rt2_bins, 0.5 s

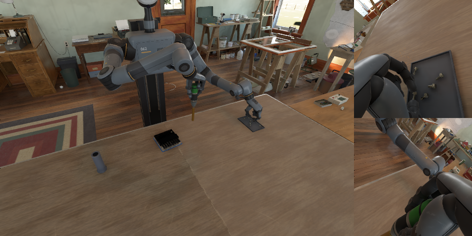R 505 80 297, -1 1 -100, -38 93 1, 26, tips 17 18 124, 25 59 125, 6 62 124, -14 43 56. L 525 510 22, 1 -1 -100, -90 -44 0, 5, tips 17 -32 108, 25 -61 109, 6 -44 75, -13 -41 67. Base. Camera 1181 -288 722, -74 30 -60, 38 92 -2

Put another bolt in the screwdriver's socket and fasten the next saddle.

0 128 128 128 128 128 128 225 128 128 128 128 128 128 128 128 128 128 128 128 132 124 120 128 128 132 242 128 128 128 128 128 128 128 128 128 128 128 128 128 128 128
